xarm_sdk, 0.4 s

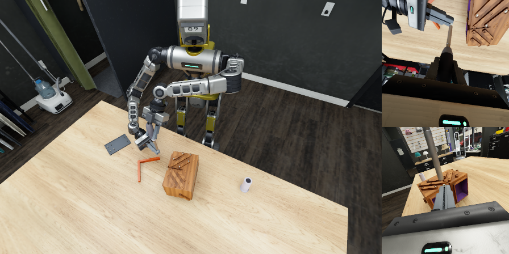R 534 -87 169, 50 86 -8, 86 -50 -1, 2. L 541 -82 327, 51 -18 -84, 33 94 0, 29. Base. Camera 969 240 1000, -60 -18 -78, -25 97 -3
right.set_servo_cartesian([533.9, -86.9, 169.2, -176.2, -85.1, 56.1])
right.set_gripper_position(14)
left.set_servo_cartesian([540.6, -81.6, 327.4, 179.7, 32.6, 160.5])
left.set_gripper_position(225)
base.move(0.0, 0.0, 0.0)

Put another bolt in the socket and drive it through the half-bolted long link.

right.set_servo_cartesian([533.9, -86.9, 172.3, -177.0, -85.1, 56.9])
right.set_gripper_position(0)
left.set_servo_cartesian([540.6, -81.6, 326.9, 179.8, 32.7, 160.4])
left.set_gripper_position(151)
